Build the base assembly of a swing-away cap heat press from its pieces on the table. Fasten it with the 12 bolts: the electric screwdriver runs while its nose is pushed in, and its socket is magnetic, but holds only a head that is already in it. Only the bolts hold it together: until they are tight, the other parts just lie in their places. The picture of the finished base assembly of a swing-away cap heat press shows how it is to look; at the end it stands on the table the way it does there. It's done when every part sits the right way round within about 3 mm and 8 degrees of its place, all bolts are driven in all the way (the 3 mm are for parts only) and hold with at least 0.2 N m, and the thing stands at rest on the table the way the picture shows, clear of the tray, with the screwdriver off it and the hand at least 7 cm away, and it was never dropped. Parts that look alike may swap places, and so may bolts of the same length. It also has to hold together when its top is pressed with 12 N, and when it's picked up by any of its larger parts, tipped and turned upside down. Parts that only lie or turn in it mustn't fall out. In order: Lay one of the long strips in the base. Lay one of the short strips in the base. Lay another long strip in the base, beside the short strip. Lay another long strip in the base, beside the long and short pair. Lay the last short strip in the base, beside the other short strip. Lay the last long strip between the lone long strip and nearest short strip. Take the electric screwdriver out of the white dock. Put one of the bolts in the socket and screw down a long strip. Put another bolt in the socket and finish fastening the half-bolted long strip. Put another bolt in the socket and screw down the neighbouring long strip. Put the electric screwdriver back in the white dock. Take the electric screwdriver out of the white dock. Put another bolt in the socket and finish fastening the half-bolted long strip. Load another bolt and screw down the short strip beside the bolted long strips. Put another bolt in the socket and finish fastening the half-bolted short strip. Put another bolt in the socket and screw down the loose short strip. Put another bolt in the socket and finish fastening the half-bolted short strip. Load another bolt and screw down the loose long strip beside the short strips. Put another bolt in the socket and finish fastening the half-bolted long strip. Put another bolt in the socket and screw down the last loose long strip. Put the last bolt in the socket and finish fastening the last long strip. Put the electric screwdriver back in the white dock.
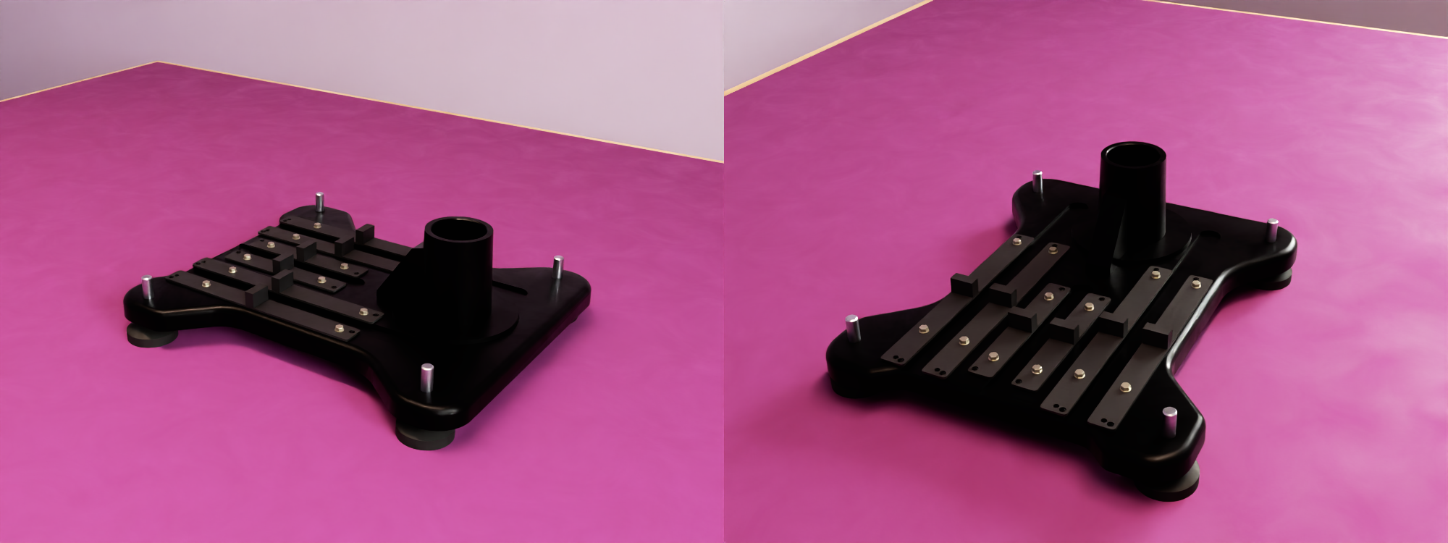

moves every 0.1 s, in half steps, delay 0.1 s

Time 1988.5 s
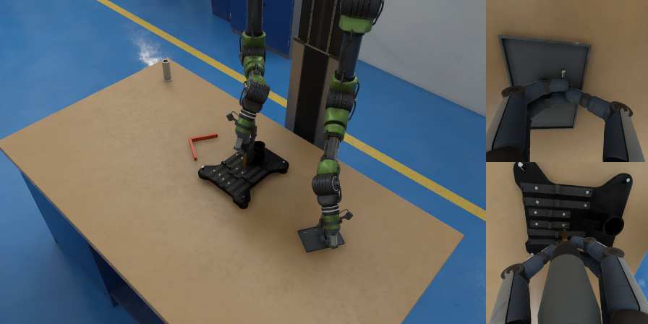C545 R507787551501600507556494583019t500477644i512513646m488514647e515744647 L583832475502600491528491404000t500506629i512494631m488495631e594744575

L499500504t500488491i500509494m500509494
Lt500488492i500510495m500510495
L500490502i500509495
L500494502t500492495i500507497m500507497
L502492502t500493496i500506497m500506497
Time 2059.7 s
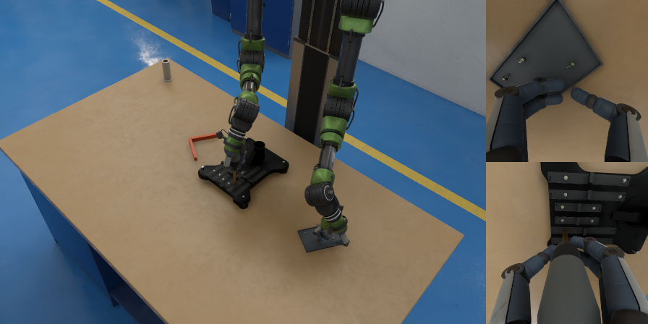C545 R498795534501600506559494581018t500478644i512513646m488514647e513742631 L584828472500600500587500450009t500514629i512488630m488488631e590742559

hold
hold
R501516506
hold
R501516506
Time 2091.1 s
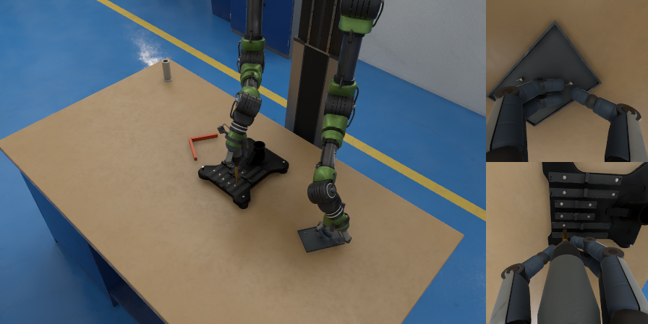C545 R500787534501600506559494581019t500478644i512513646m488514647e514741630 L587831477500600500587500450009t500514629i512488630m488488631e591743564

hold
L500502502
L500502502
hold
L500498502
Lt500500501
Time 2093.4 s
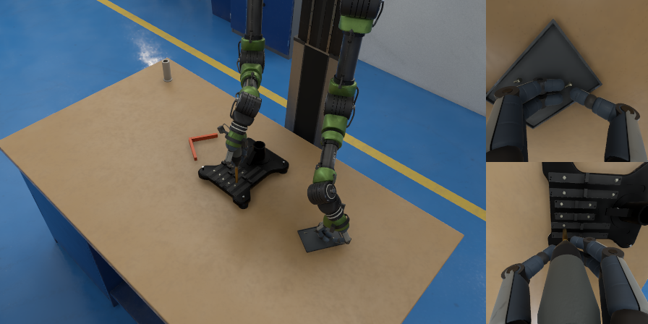C545 R499787534501600506559494581019t500478644i512513646m488514647e514741630 L587832477500600500587500450008t500512629i512488630m488488631e591743563

Lt500496501i500505500m500505500
Lt500496501i500505500m500505500
Lt500497498i500503498m500503498
Lt500493495i500506496m500506496
Lt500489492i500510494m500509494
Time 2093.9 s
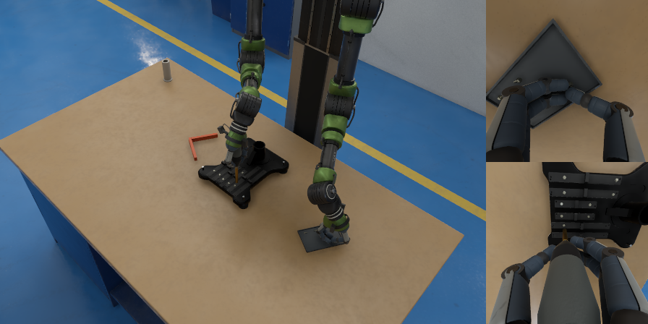C545 R500787534501600506559494581019t500478644i512513646m488514647e514741630 L587832477500600500587500450000t500506629i512494631m488494631e591743563

Lt500489493m500509495
L500494502t500492496i500507497m500507497
Ri500482491 Lt500492495i500507496m500507497
Lt500491494i500508496
L502494502
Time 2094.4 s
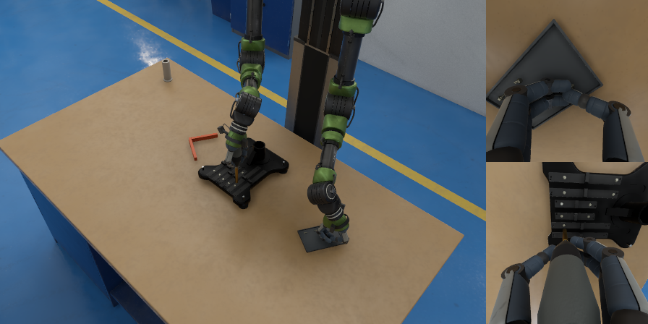C545 R499787534501600506559494581019t500478644i512513646m488514647e514741630 L587832477500600500587500450000t500503627i512497629m488498629e591743564

L502492502t500492495
L500490502i500507496
L499488504m500506497
L499484504t500493496i500506497m500505497
L499482504t500494496
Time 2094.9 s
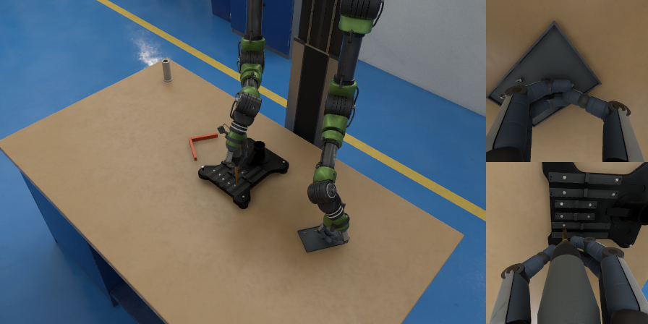C545 R500787534501600506559494581019t500478644i512513646m488514647e514741630 L587831477500600500587500450000t500503627i512497629m488498629e591743564

L500480502m500505497
L500484500t500495497i500505498m500504498
hold
hold
Lt500496498i500503498m500503498
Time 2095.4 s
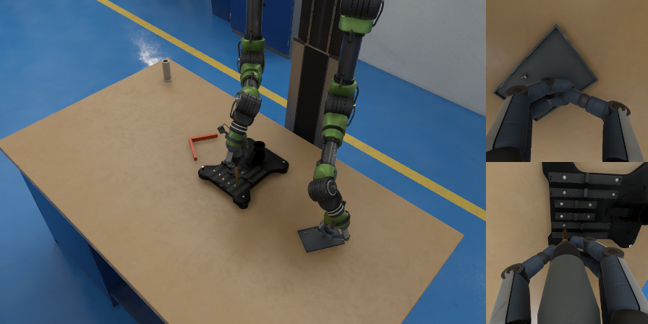C545 R500787534501600506559494581019t500478644i512513646m488514647e514741630 L587828477500600500587500450000t500503628i512497630m488497630e592744565

Lt500497498
hold
hold
Lt500496498
hold
hold
Lt500497498m500503498
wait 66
Ri500483492
hold
R500492502 L499492504500502500500
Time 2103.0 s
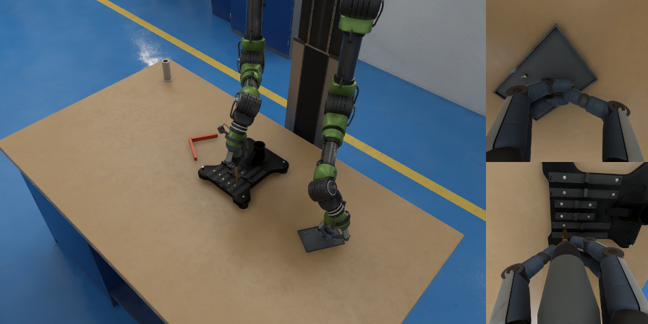C545 R500787534501600506559494581019t500478644i512513646m488514647e514741630 L587828477500600500587500450000t500503628i512497630m488497630e592744565

R500482502 L499476504
R500470502 L497462507500502498500
R498466500500500498500 L491456515499506494500
R497466495503500494500 L483460523498512489500
R494474489504502491500 L476464532497518485500
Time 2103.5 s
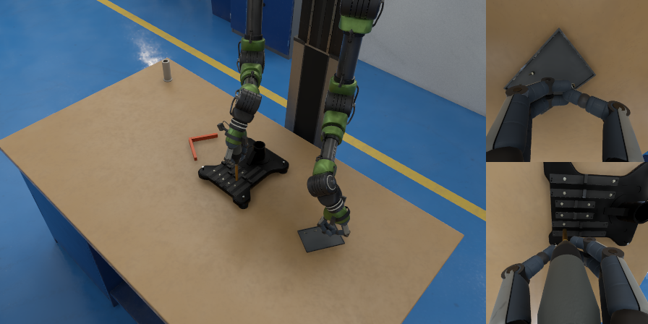C545 R499783533502600506559494581019t500478644i512513646m488514647e513741630 L586822479502600500585498448000t500503628i512497630m488497630e592744568

R493480482507502487500 L472470539496522481500
R490486478507502483500 L471472545494524478500
R487486473508502479500 L470474549492526476500t500496498
R485488471509502475500 L468474549492528476500
R483486470509502475500 L470474551490528476500
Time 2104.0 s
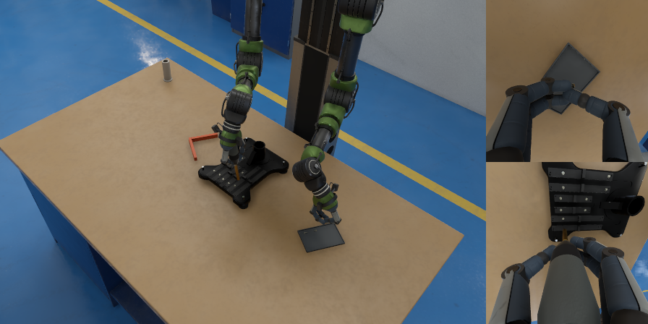C545 R498780528514598512558482579019t500478644i512513646m488514647e511739621 L580816487518598494573483434000t500503628i512497630m488497630e594745577

R483484470507502475500 L470472549490530476500t500497498
R483480470507502475500 L472472550488530475500i500503498
R483476470505504474500 L473472548488528475500
R485472471505504474500 L473472548488528475500
R487470471505504474500 L473474546488528475500
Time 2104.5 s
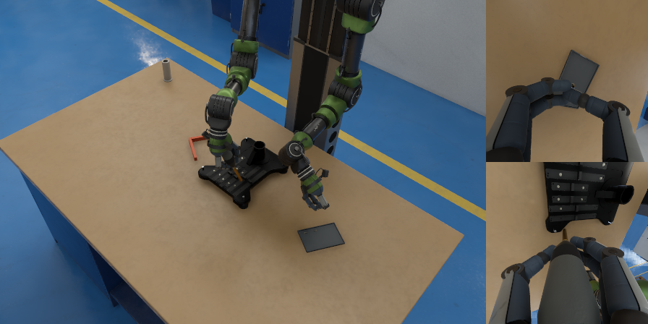C545 R494777521534593517555466577019t500478644i512513646m488514647e505733610 L574809497533592480552464422000t500503628i512497630m488497630e601744585

R495468471504504476500 L473476546490528476500
R508470471503504482500 L473478546490526476500
R523472474502504488500 L471478543490526476500
R543478478503504496500 L474482542488526475500
R559482481502504502500 L476484538488526475500
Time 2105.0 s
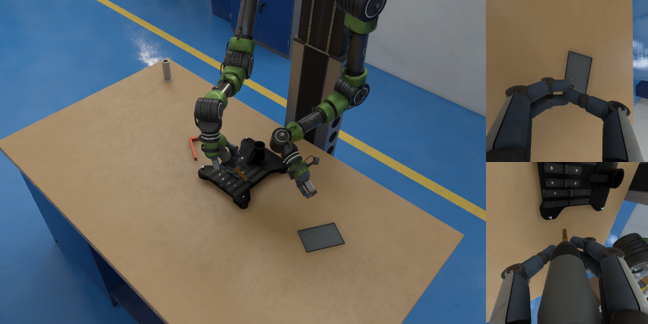C545 R496771514547586519551456574019t500478644i512513646m488514647e500726601 L568804506544582464526450417000t500503628i512497630m488497630e607743587

R570486483500504508500 L477486534490526476500
R573484479499504508500 L478486532490524476500
R572480473499506506500 L478486528490526476500
R569476468502506502500 L479486525490526476500
R564470465502506498500 L478486520491526474500
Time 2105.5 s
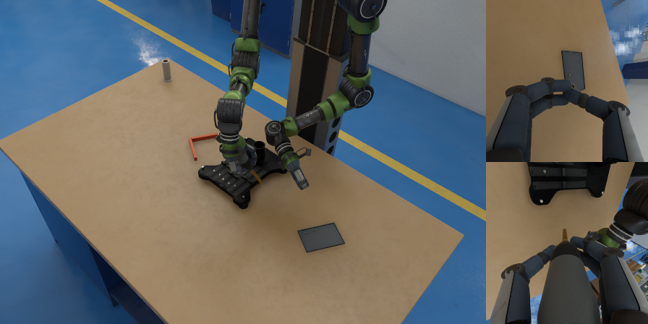C545 R510768510544588518555457572019t500478644i512513646m488514647e507725597 L563801513550571450502441419000t500503628i512497630m488497630e611743585

R558468464505506495500 L478484518491526474500
R550466463505506493500 L479484516491526474500
R545468466505504493500 L479486514493526474500
R538472473503504493500 L477486512495528473500
R532480480503504494500 L477488512495528473500
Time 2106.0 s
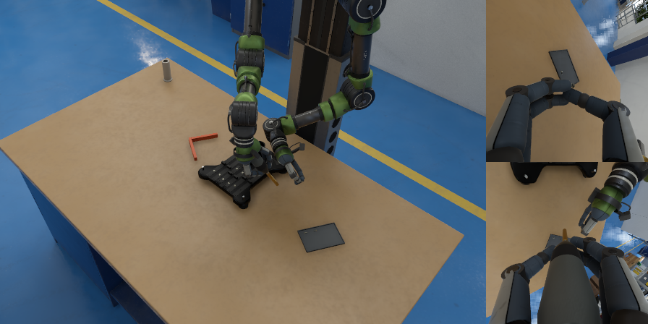C545 R523762500549585520556452567019t500478644i512513646m488514647e511717588 L558797516551555434471439426000t500503628i512497630m488497630e612743583

R527490489503502494500 L477488512495526473500
R523500494 L476490510495526473500
R520510500 L475492503495526473500
R518516503 L474494495493526472500
R513516505500502500500 L477496483489524473500
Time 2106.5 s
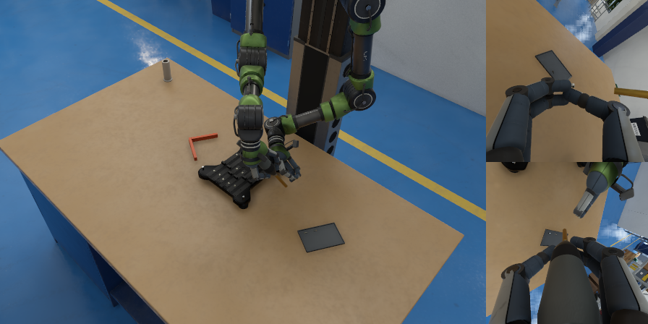C545 R529761498551583521556449566019t500478644i512513646m488514647e513713584 L553795517547543423447444436000t500503628i512497630m488497630e613743581

R511514506 L477496471485524473500
L482500458480522476500
L485504452480522476500
L491510453481520480500
L493510462487516485500
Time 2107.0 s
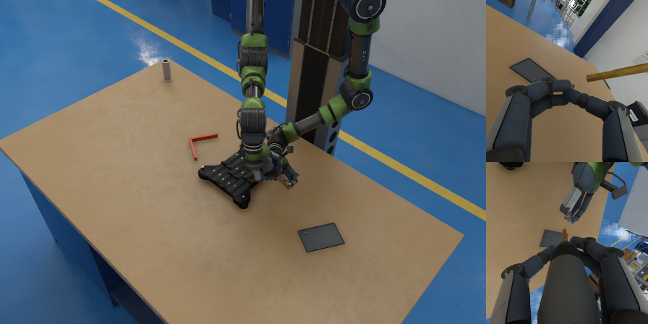C545 R531764498552583521556449565019t500478644i512513646m488514647e514714585 L548795508539523411425451455000t500503628i512497630m488497630e610743582

L498508479492510490500
hold
hold
hold
L500498502
hold
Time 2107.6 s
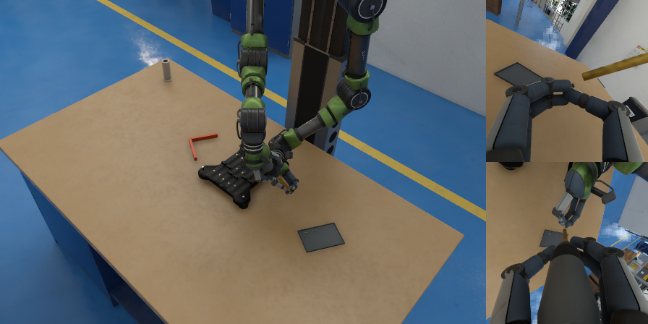C545 R531764498552583521556449565019t500478644i512513646m488514647e514714585 L547796504535516408420454462000t500503628i512497630m488497630e608744583

hold
hold
hold
hold
hold
hold
hold
hold
hold
hold
hold
hold
hold
hold
hold
hold
hold
hold
hold
hold
hold
hold
Rt500523491
hold
hold
hold
hold
Rt500523490
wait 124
R499500504
R499504506500502500500
R499506508502504500500
R500506510
R500504512502504502500
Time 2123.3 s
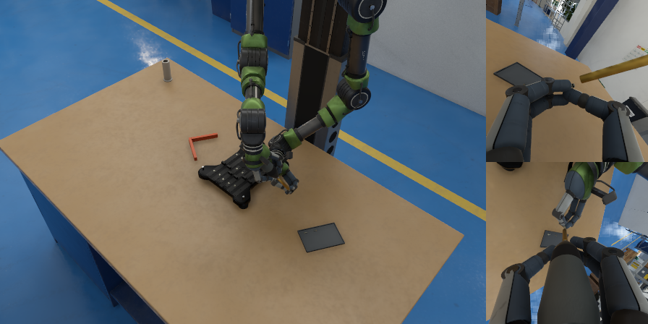C545 R531765499552583520557448564019t500477644i512513646m488514647e514714585 L547796504535516408420454462000t500503628i512497630m488497630e608744583

R500504512502504502500
R500502508
R501502506502502500500
hold
hold
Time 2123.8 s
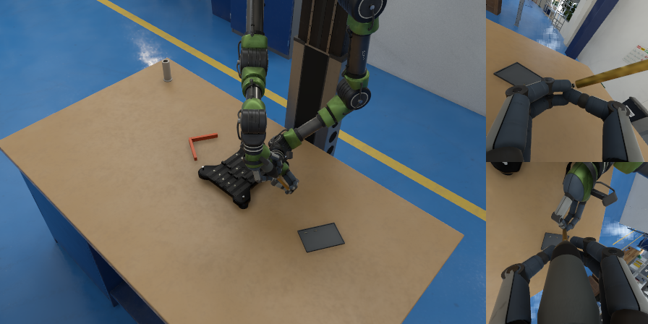C545 R531767500552583521559448562019t500477644i512513646m488514647e514715586 L547796504535516408420454462000t500503628i512497630m488497630e608744583

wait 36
R500498502
hold
hold
R502498502
hold
R501498504
R501498504502504502500
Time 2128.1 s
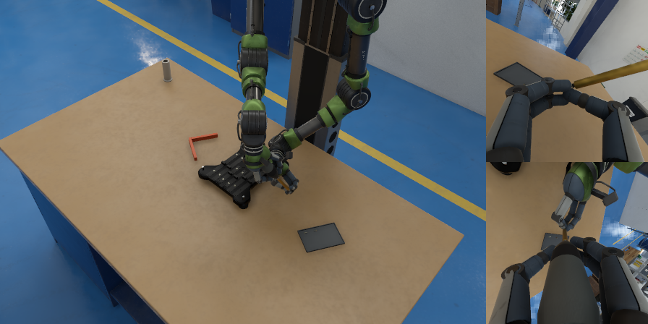C545 R531767500552583521559448562019t500477644i512513646m488514647e514715586 L547796504535516408420454462000t500503628i512497630m488497630e608744583

R504498503504508503500
R504498503506512503500
R503498505507514503500
R501498504504508501500
R499500506498498500500 L499496504
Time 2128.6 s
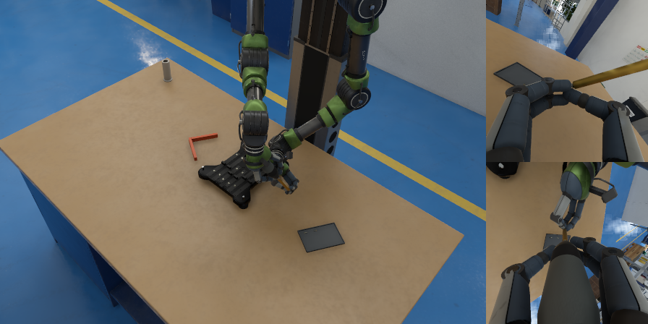C545 R532768500552583520563447557019t500477644i512513646m488514647e514714585 L547796504535516408420454462000t500503628i512497630m488497630e608744583

R497500504494490499500
R498500502492486499500
R500500502491484496500
R502498502488482498500
R501498504
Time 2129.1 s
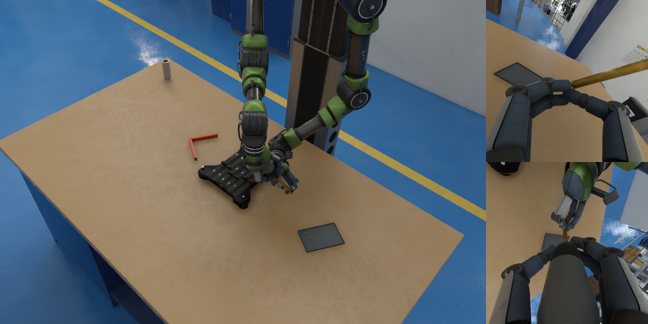C545 R532768500552583521559448561019t500478644i512513646m488514647e514715586 L547796504535516408420454462000t500503628i512497630m488497630e608744583

R501498504496496499500
R501500504502504500500
R501502504504510503500
R501500504504510503500
R499498504
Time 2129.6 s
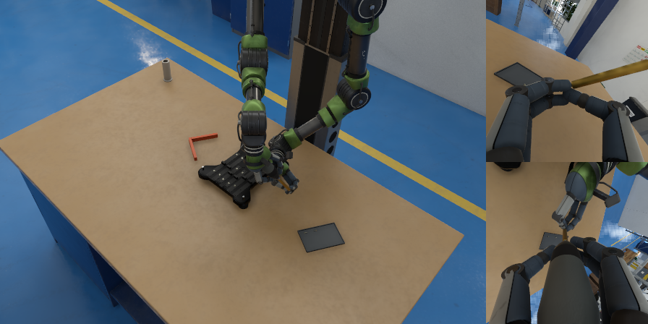C545 R532768500552583521557448564019t500478644i512513646m488514647e514716587 L547796504535516408420454462000t500503628i512497630m488497630e608744583

hold
hold
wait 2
R502498502500500502500
hold
hold
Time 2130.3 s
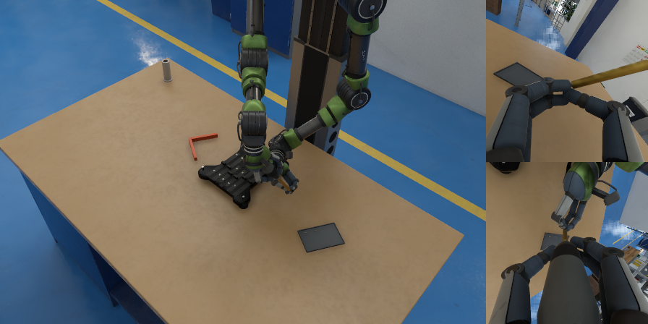C545 R532768500552583520559448562019t500478644i512513646m488514647e514715586 L547796504535516408420454462000t500503628i512497630m488497630e608744583

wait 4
Lt500498499m500503499
Lt500499500i500502499m500502499
Lt500500501i500501499m500501499
Lt500501501m500501500
Li500500499
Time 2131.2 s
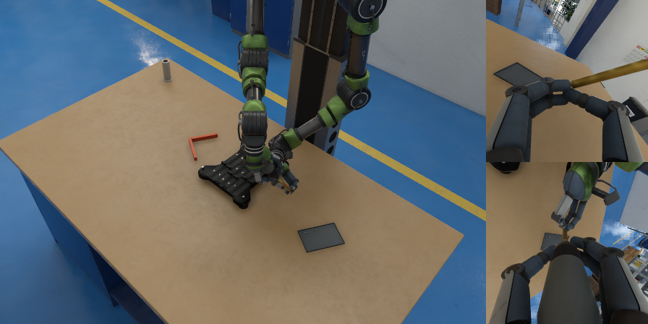C545 R532768500552583520559448562019t500478644i512513646m488514647e514715586 L547796504535516408420454462000t500503628i512496631m488496630e608744583

Lm500501500
Li500501500
R499498504 Lt500501501
hold
Li500501499m500501499
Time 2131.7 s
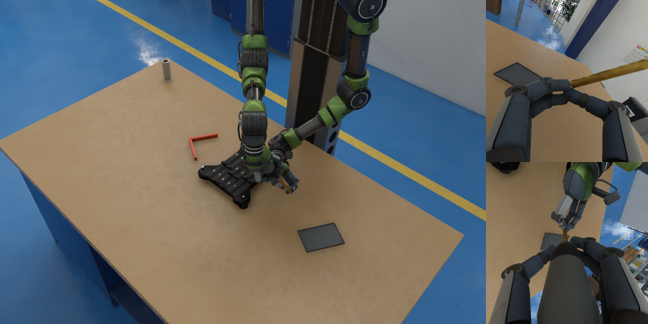C545 R532768500552583520559448562019t500478644i512513646m488514647e514715586 L547796504535516408420454462000t500503629i512496631m488496631e608744583

hold
Lt500502500
hold
R499496504 Lt500501501
R497494504
R495492503
R496490501
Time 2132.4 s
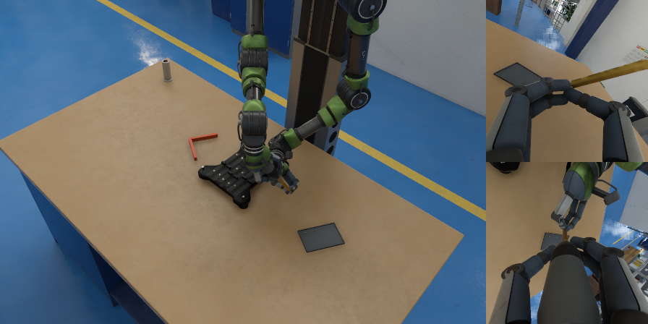C545 R532768500552583520559448562019t500478644i512513646m488514647e514716586 L547796504535516408420454462000t500504629i512496631m488496631e608744583

R494488501
R494486501
R492482500 Lt500499500i500502499m500502500
R492482500 L502500502t500501500i500500499m500501500
R492486500 Li500499500
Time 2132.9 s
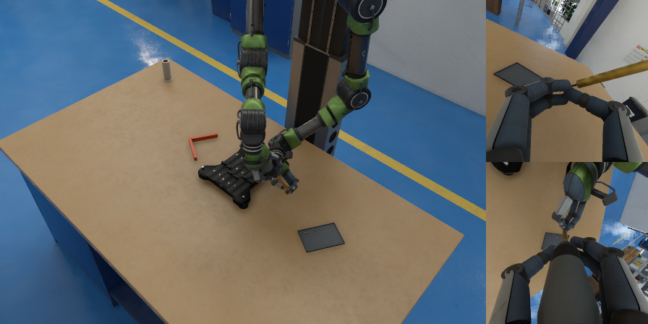C545 R530766500552583520559448562019t500478644i512513646m488514647e514715586 L547796504535516408420454462000t500504629i512496631m488496631e608744583

R496492501 Li500499500m500500499
hold
L499498504i500501500
Lt500499500
Lm500501500
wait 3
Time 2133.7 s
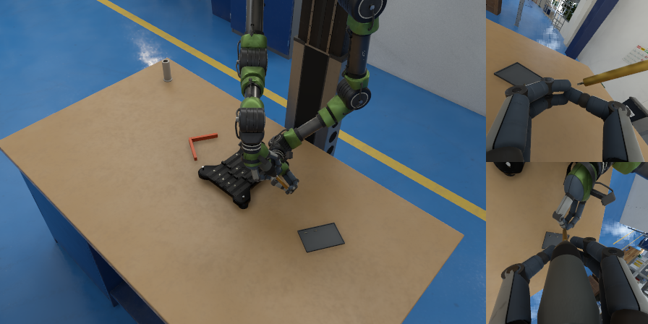C545 R530765499552583520559448562019t500478644i512513646m488514647e513715586 L547796504535516408420454462000t500504629i512496630m488496631e608744583

Lt500501500
hold
hold
Lt500499500
Lt500499500
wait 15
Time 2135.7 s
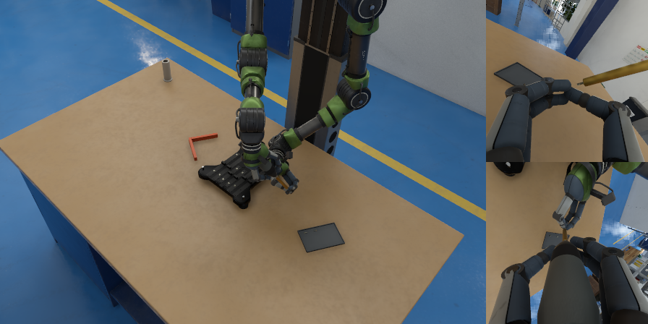C545 R530765499552583520559448562019t500478644i512513646m488514647e513715586 L547796504535516408420454462000t500505629i512497630m488496631e608744583

hold
hold
hold
hold
hold
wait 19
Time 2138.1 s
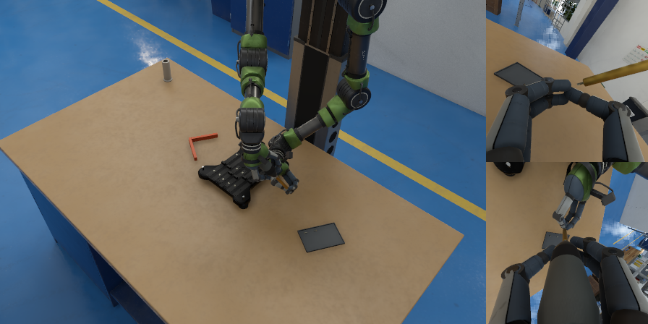C545 R530765499552583520559448562019t500478644i512513646m488514647e513715586 L547796504535516408420454462000t500505629i512497630m488496631e608744583

hold
hold
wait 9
R497494504 L501502504
R493488503 L506512509502500502500
R489484504 L509524516505502505500
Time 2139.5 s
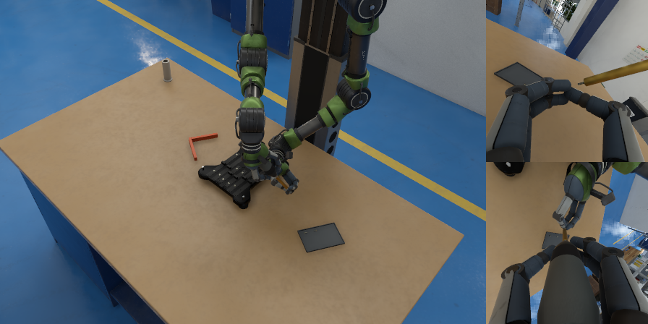C545 R529765499552583520559448562019t500478644i512513646m488514647e513715586 L547797504535517408420454462000t500505629i512497630m488496631e608744583

R484484507500498500500 L511536527513506509500
R477488512 L511544537520510512500t500501500i500499500m500500499
R469494523498496500500 L512548545527510517500t500503500i500497500m500498499
R459500533496496499500 L509548547531510520500t500506500i500494500m500494499
R450506548494494499500 L509542547535506521500t500507500i500493500m500493500
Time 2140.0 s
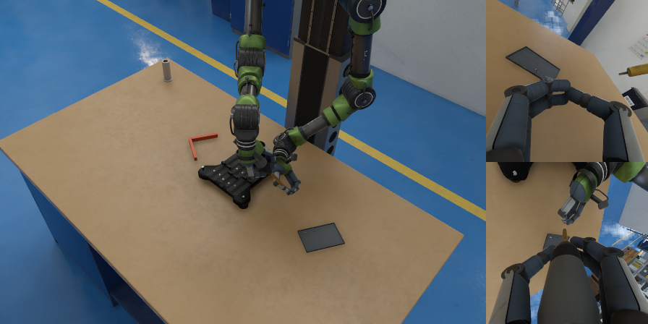C545 R525763502552583521558448563019t500478644i512513646m488514647e511716587 L550806511528531409422452460000t500506629i512495630m488495630e613743583

R442512558494494499500 L511534541535500521500
R440514568494494499500 L510524532533492520500
R441516572492494500500 L508514520531484520500
R445518575490496500500 L507500505527478517500
R449520578488500500500 L507490493526472515500
